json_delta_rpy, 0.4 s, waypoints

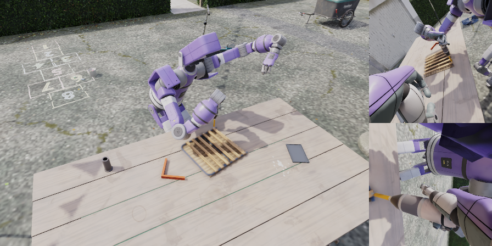R 351 43 201, 14 76 -64, -98 3 -17, 0, tips 72 92 78, 21 33 80, 4 36 71, -12 43 47. L 431 389 313, 0 0 -100, -19 98 0, 5, tips 18 -33 106, 18 -61 108, 6 -44 75, -10 -40 66. Base. Camera 1062 -961 1063, -55 53 -64, 70 72 -1

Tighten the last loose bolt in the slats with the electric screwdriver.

{"right": {"position": {"x": 0.8, "y": -3.5, "z": -3.1}, "rotation": {"roll": -0.3, "pitch": 0.1, "yaw": -0.4}, "thumb": {"thumb_x": -7.4, "thumb_y": 3.3, "thumb_z": 2.2}, "index": {"index_x": 0.2, "index_y": -1.0, "index_z": -6.8}, "middle": {"middle_x": 1.0, "middle_y": 1.3, "middle_z": -6.3}, "ring": {"ring_x": -0.2, "ring_y": 3.0, "ring_z": 0.3}}, "left": {"position": {"x": -0.6, "y": -0.2, "z": 0.2}, "thumb": {"thumb_x": 0.0, "thumb_y": 0.2, "thumb_z": 0.0}, "index": {"index_x": -0.6, "index_y": 0.6, "index_z": 0.2}, "middle": {"middle_x": 0.9, "middle_y": -0.3, "middle_z": -0.9}, "ring": {"ring_x": 0.0, "ring_y": 0.4, "ring_z": -0.8}}}
